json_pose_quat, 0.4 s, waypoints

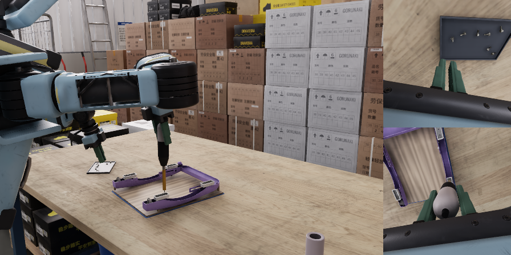R 459 -228 234, 21 -3 -98, -16 -99 -1, 35. L 501 238 60, 25 -11 -96, 78 61 13, 8. Base. Camera -234 -1089 514, 67 71 -22, 72 -69 -2
{"right": {"position": [0.459, -0.228, 0.234], "rotation": [0.006, 0.991, -0.079, 0.104], "gripper": 0.035}, "left": {"position": [0.501, 0.238, 0.060], "rotation": [0.136, 0.441, 0.887, 0.005], "gripper": 0.008}, "base": [0.000, 0.000, 0.000]}

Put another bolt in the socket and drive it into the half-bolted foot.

{"right": {"position": [0.458, -0.228, 0.236], "gripper": 0.000}, "left": {"position": [0.498, 0.260, 0.042], "rotation": [0.081, 0.272, 0.959, -0.022], "gripper": 0.009}}
